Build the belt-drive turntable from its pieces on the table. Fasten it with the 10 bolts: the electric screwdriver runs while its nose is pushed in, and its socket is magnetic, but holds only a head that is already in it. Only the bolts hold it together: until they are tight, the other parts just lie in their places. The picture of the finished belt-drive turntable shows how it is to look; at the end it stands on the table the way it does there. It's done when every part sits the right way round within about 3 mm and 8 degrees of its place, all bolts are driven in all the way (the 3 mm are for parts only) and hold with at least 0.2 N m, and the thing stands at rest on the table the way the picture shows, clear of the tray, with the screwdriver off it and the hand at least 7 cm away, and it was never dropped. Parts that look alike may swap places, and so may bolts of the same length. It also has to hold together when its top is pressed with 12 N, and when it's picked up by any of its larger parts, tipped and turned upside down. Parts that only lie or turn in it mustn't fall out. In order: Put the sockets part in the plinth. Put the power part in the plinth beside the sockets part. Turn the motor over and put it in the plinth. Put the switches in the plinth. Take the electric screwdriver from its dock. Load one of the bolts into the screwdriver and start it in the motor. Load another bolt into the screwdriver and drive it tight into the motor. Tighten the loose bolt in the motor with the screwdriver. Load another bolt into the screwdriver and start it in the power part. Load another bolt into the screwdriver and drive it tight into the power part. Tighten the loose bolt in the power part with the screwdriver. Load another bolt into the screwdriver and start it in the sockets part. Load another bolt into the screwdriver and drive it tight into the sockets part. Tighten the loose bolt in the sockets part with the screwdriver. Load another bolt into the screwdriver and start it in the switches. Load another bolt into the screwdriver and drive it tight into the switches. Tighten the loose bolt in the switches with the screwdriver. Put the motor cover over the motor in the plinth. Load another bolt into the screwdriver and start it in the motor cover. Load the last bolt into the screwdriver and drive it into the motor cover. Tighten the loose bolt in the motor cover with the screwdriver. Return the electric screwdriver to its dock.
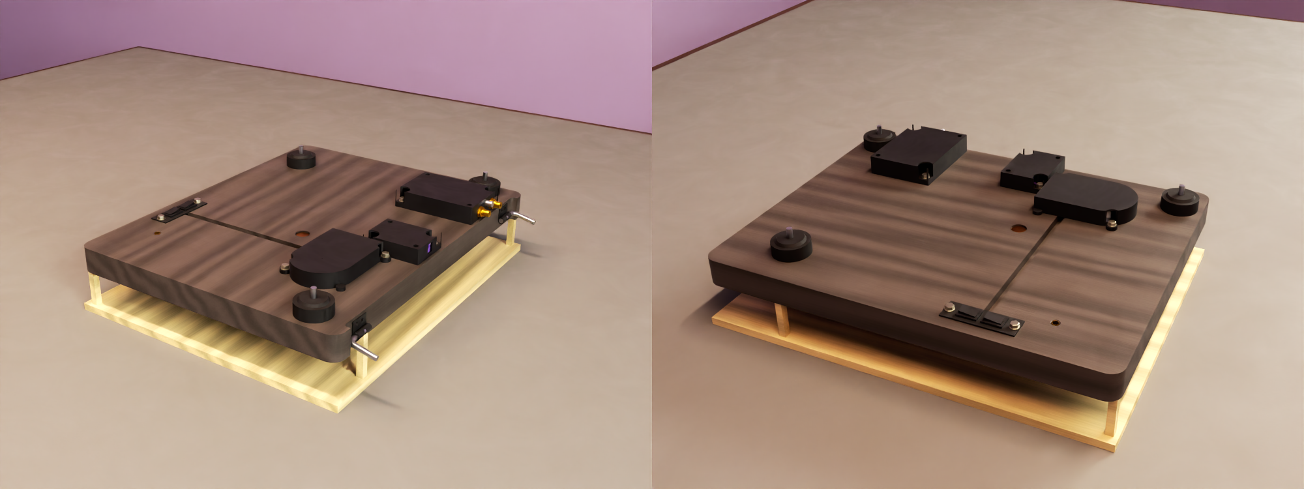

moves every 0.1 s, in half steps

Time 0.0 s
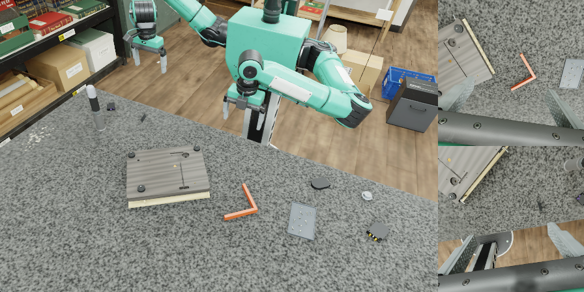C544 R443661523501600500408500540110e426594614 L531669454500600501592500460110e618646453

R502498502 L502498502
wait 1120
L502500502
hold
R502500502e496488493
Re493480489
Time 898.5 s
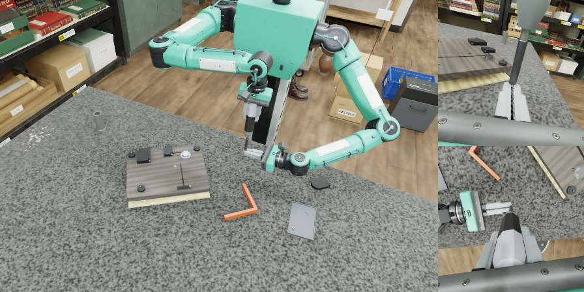C544 R541678473500600500405500532032e459637514 L540720472409514540540498592013e675691484

hold
L499498504
hold
hold
L502498500
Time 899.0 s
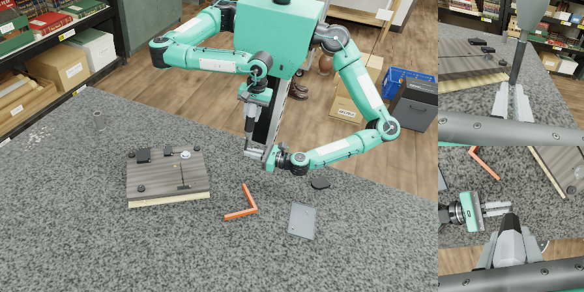C544 R541678473500600500405500532032e459637514 L540720473409514540540498592009e675691484

L513498495
L530496487
L553492480
R496496501 L568482474
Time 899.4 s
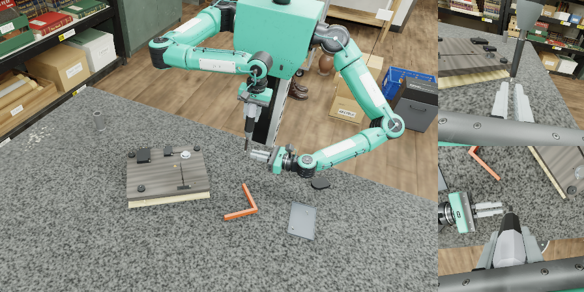C544 R541678473500600500405500532032e459638514 L548719469409514540540498592009e679689485

R484498493 L577468470
R468500485 L577456468
R445504474 L571456470e541470517
R426506463 L562460474
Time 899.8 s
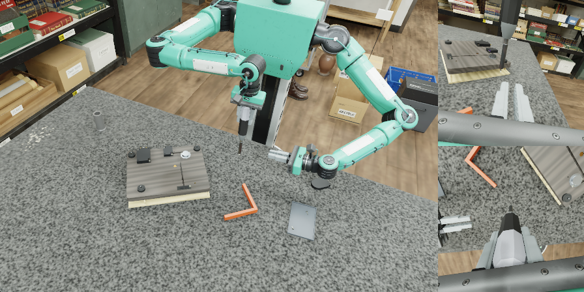C544 R533679468500600500405500532032e456638516 L564711462409514539540498592009e689682489

R413506452 L545472482
R408506447e470498523 L528480489
R408504447 Le504496499
R409502451e477496517
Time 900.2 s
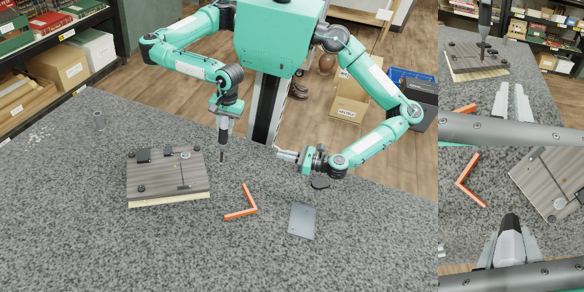C544 R514682457500600500405500532032e449638521 L569708460409514540540498592009e693677490

R409506451 L499500504
R408502449
R411506452
R411506451
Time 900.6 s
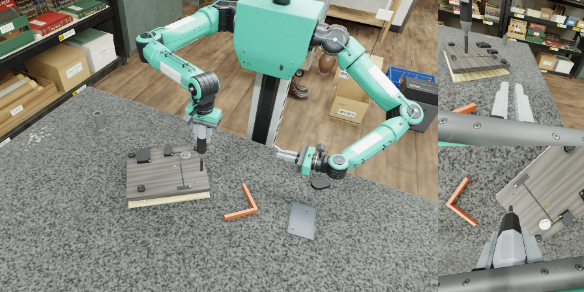C544 R495683446500600500405500532032e446639524 L569708460409514540540498592009e694678490

R413508450e503496497
R418508453
R430506463
R447510475
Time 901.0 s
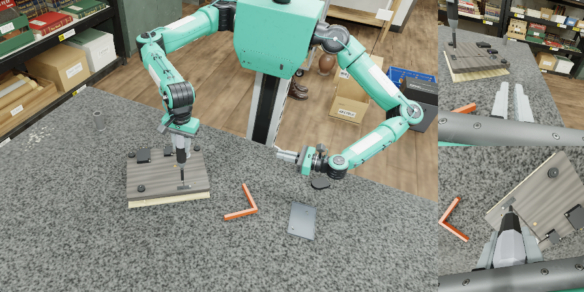C544 R479686436500600500405500532032e446638524 L569708460409514540540498592009e693678490

R470514486
R489518496
R498516500
R500510502
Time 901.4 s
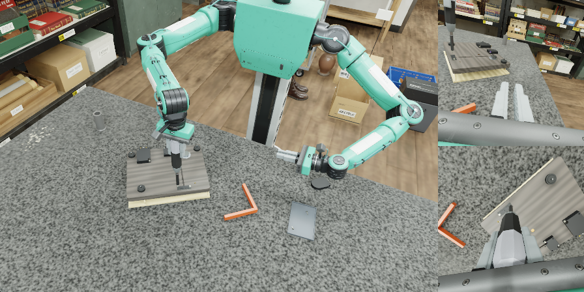C544 R477690435500600500405500532032e447640523 L569708460409514540540498592009e693678490

R501506504
R501502504
hold
R498496502
hold
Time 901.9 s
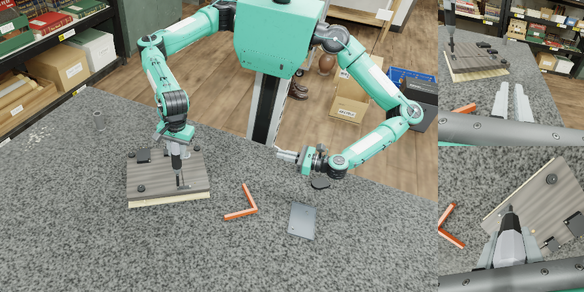C544 R477691435500600500405500532032e447641523 L569708460409514540540498592009e693678490

hold
hold
hold
hold
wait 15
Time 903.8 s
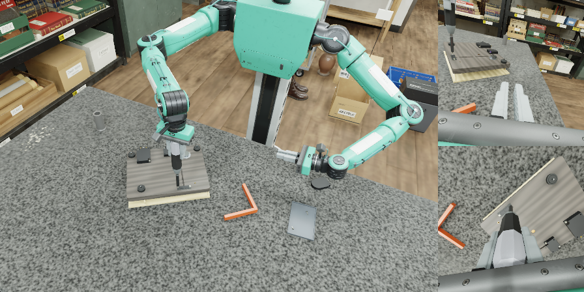C544 R477691435500600500405500532032e447641523 L569708460409514540540498592009e693678490

hold
hold
hold
hold
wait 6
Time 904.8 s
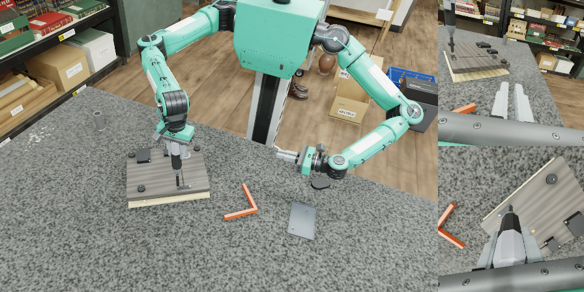C544 R477691435500600500405500532032e447641523 L569708460409514540540498592009e693678490

hold
hold
hold
hold
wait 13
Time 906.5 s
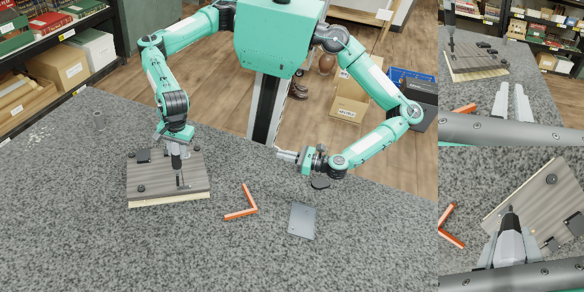C544 R477691435500600500405500532032e447641523 L569708460409514540540498592009e693678490

hold
hold
hold
hold
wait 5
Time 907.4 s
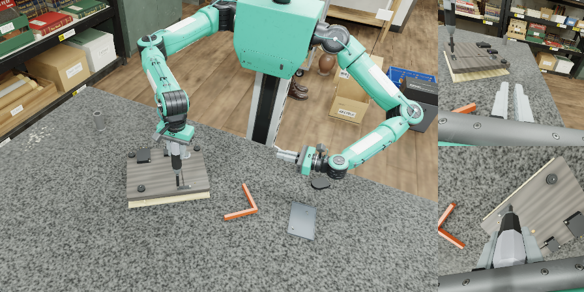C544 R477691435500600500405500532032e447641523 L569708460409514540540498592009e693678490

hold
hold
hold
hold
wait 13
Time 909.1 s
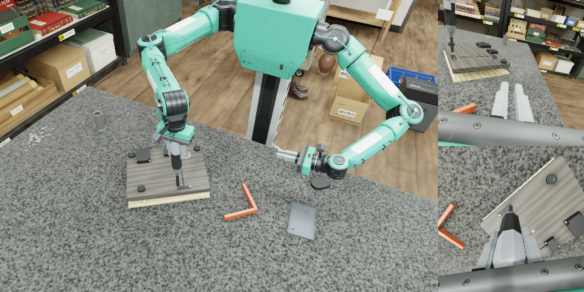C544 R477691435500600500405500532032e447641523 L569708460409514540540498592009e693678490

R501498504
R501502504
R498502502
R498500502
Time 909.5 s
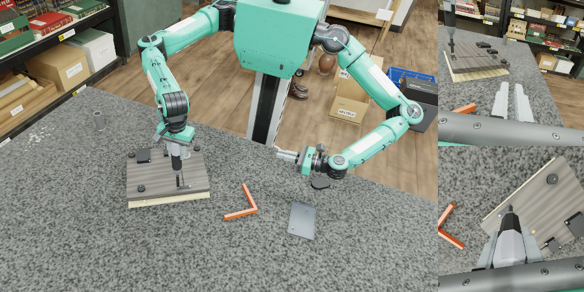C544 R477692434500600500405500532032e447642523 L569708460409514540540498592009e693678490

hold
R501498504
hold
R498496502
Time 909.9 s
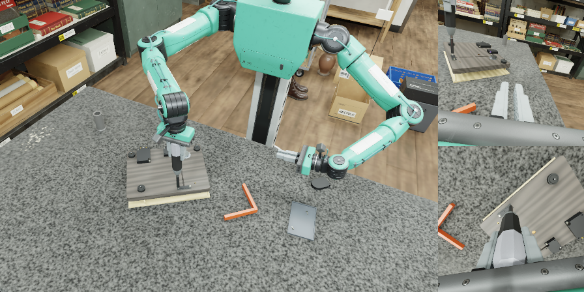C544 R477693435500600500405500532032e447642523 L569708460409514540540498592009e693678490

R498496502
R499496504
hold
R497494503
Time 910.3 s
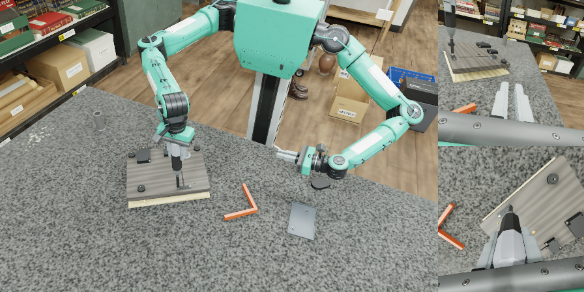C544 R477693435500600500405500532032e447642523 L569708460409514540540498592009e693678490

R498496502
hold
R500498502
hold
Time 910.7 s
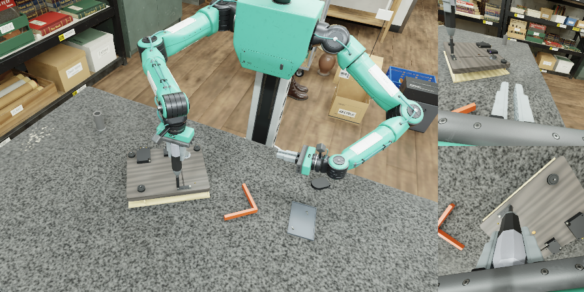C544 R477693434500600500405500532032e447642523 L569708460409514540540498592009e693678490

R499498504
R499498504
hold
hold
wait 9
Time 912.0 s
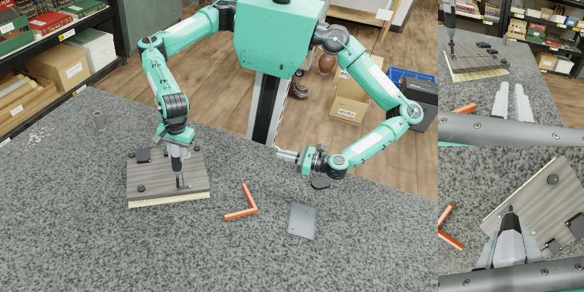C544 R477694434500600500405500532032e447642523 L569708460409514540540498592009e693678490

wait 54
R498498502
R498502502
R501506504
R501510504
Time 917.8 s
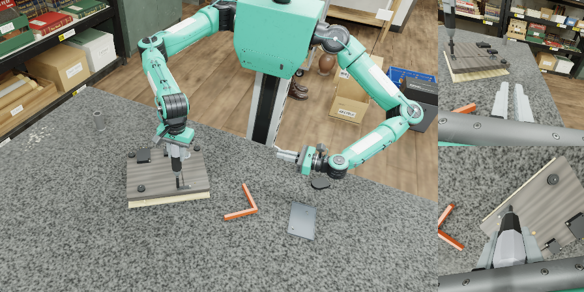C544 R477694434500600499405500532032e447643523 L569708460409514540540498592009e693678490

hold
hold
hold
hold
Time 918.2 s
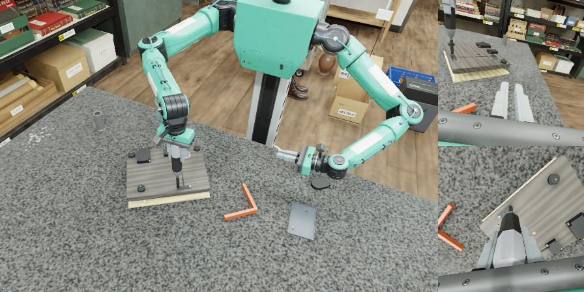C544 R477694434500600499405500532032e447643523 L569708460409514540540498592009e693678490

R499506504
hold
hold
hold
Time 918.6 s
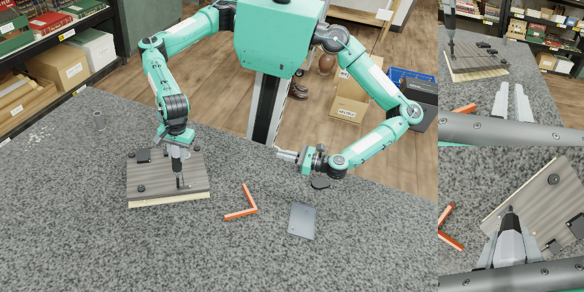C544 R477695434500600499405500532032e447643523 L569708460409514540540498592009e693678490

hold
hold
R499500504
R499496504
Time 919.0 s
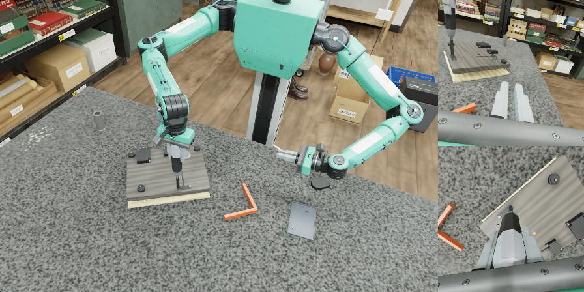C544 R477694434500600499405500532032e447643523 L569708460409514540540498592009e693678490

R499494504
hold
hold
hold
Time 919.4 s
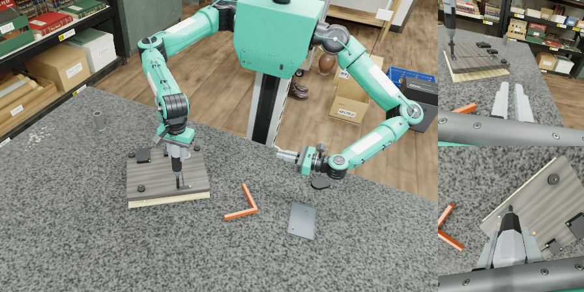C544 R477694434500600499405500532032e447643523 L569708460409514540540498592009e693678490

hold
hold
hold
hold
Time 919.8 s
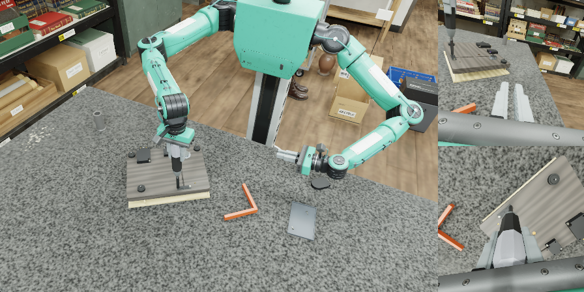C544 R477694435500600499405500532032e447643523 L569708460409514540540498592009e693678490

hold
hold
hold
hold
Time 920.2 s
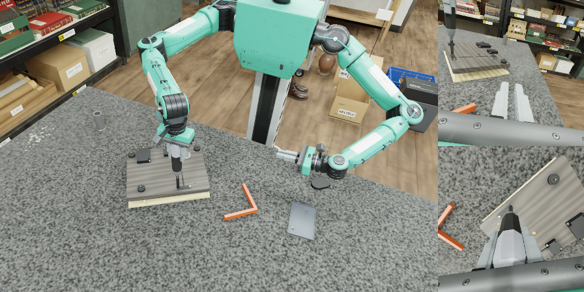C544 R477694435500600499405500532032e447643523 L569708460409514540540498592009e693678490

hold
hold
hold
hold
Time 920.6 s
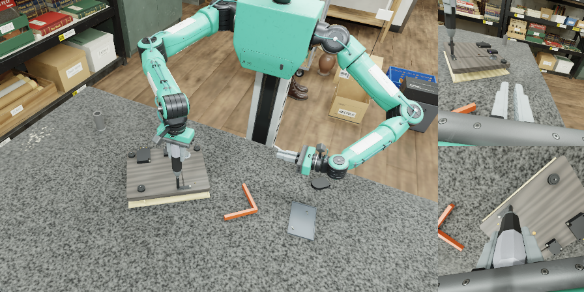C544 R477694435500600499405500532032e447643523 L569708460409514540540498592009e693678490

hold
hold
hold
hold
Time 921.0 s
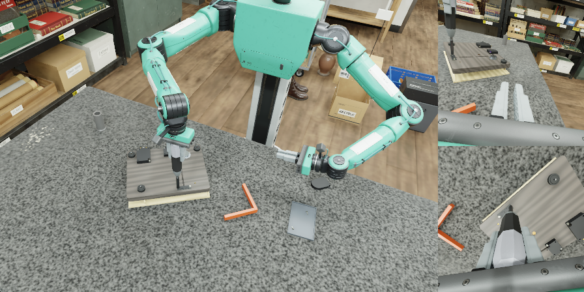C544 R477694435500600499405500532032e447643523 L569708460409514540540498592009e693678490

hold
hold
hold
hold
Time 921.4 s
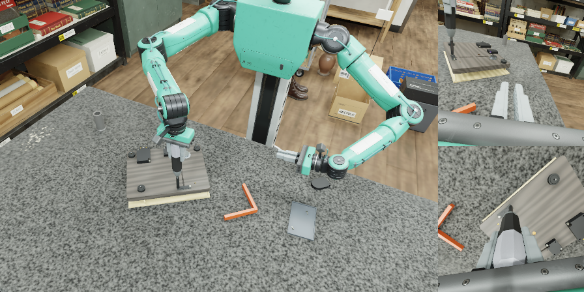C544 R477694435500600499405500532032e447643523 L569708460409514540540498592009e693678490

hold
hold
hold
hold
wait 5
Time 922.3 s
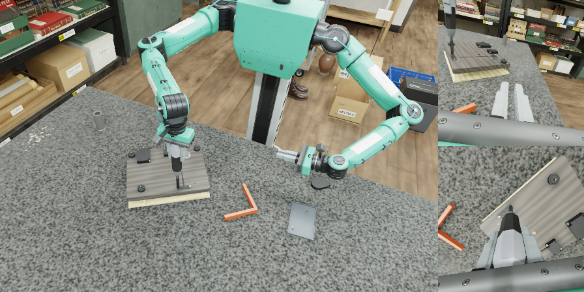C544 R477694435500600499405500532032e447643523 L569708460409514540540498592009e693678490

hold
hold
hold
hold
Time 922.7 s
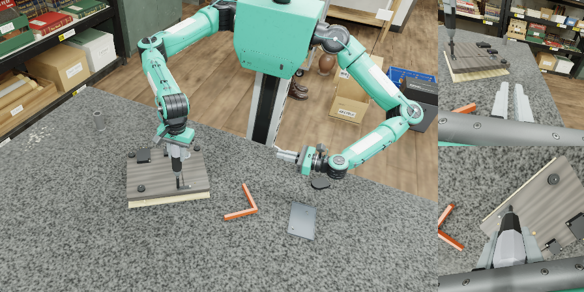C544 R477694435500600499405500532032e447643523 L569708460409514540540498592009e693678490

hold
hold
hold
hold
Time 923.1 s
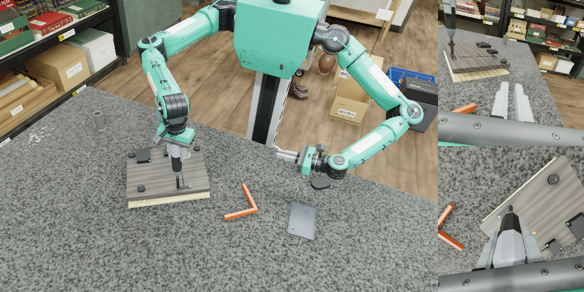C544 R477694435500600499405500532032e447643523 L569708460409514540540498592009e693678490

hold
hold
hold
hold
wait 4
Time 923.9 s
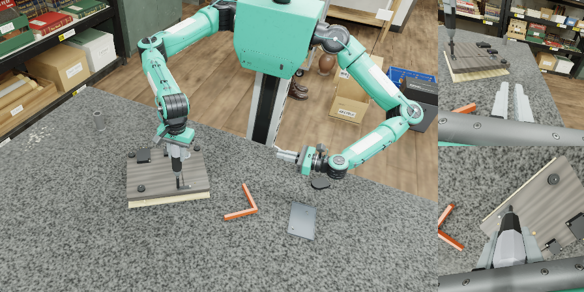C544 R477694435500600499405500532032e447643523 L569708460409514540540498592009e693678490

hold
hold
hold
hold
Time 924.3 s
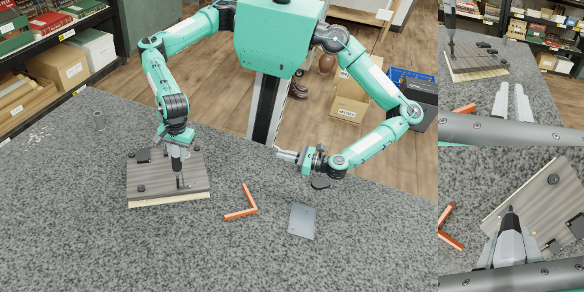C544 R477694435500600499405500532032e447643523 L569708460409514540540498592009e693678490

hold
hold
hold
hold
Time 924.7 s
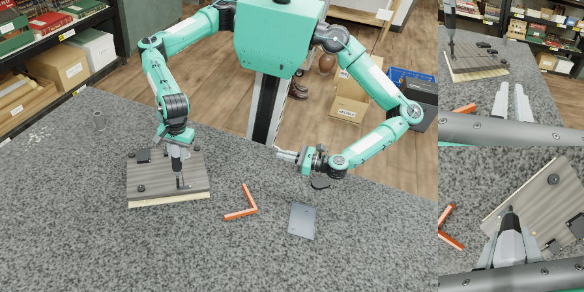C544 R477694435500600499405500532032e447643523 L569708460409514540540498592009e693678490

hold
hold
hold
hold
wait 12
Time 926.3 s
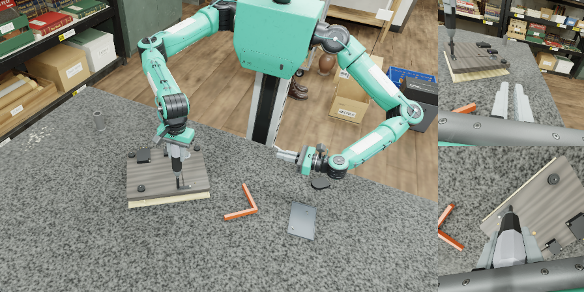C544 R477694435500600499405500532032e447643523 L569708460409514540540498592009e693678490

hold
hold
hold
hold
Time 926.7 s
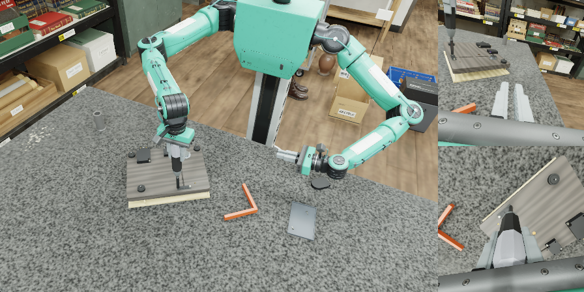C544 R477694435500600499405500532032e447643523 L569708460409514540540498592009e693678490

hold
hold
R499500504e505496495
R498504502
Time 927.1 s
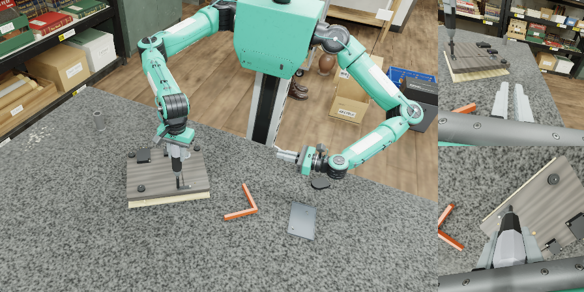C544 R477694435500600499405500532032e447642523 L569708460409514540540498592009e693678490

R498508502
R498508502
R498506502
hold
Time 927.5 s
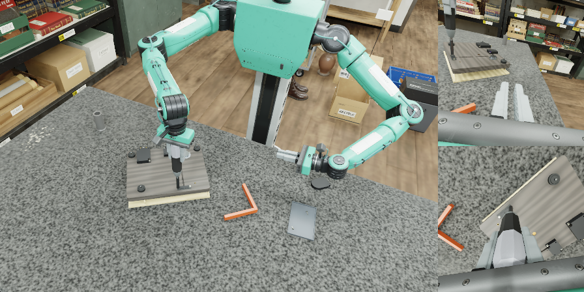C544 R477695434500600499405500532032e447642523 L569708460409514540540498592009e693678490

hold
hold
hold
R498506502
